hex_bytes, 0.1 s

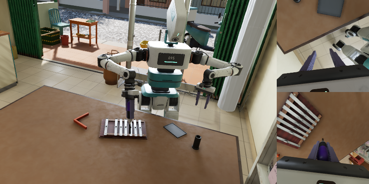R 17 746 1098, 9 92 -37, 54 -36 -76, 30. L 550 796 1392, 0 100 0, -82 0 58, 60. Base. Camera 1703, 4 46 89, 100 -9 0

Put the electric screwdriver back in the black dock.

84A86E81D7FB81C7DED667A67ED8028127F57BE87F7FF8008AE
